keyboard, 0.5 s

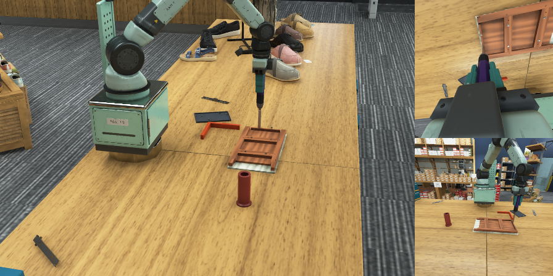R 192 707 1949, 0 100 0, -25 0 -97, 27. Camera 901, -1 43 90, 100 1 0

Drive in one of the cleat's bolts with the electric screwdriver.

> d1 f1 x27
